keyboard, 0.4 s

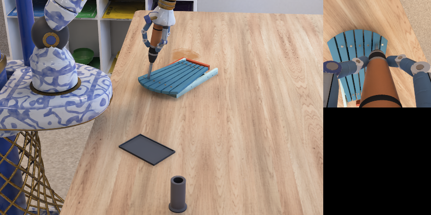R -22 734 1796, -24 97 1, -36 -10 93, 29, tips 0 -24 145, 21 13 146, -16 9 144. Base. Camera 903, 0 48 88, 100 0 0

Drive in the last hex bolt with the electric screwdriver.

> d16 f1 s4 i2 j7 x15 middle 1 0 0
